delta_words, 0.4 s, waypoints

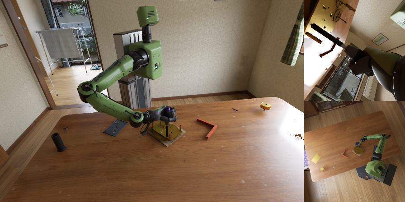R 112 499 671, 96 5 -28, 28 4 96, 0, tips 35 63 103, 20 36 70, 6 35 69, -9 32 63. Base. Camera 1440, -3 51 86, 100 6 0

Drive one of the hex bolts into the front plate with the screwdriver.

R left 1 near 1 cw 1 tipright 1t499503499i501510486m500508489r499511490 B500500500
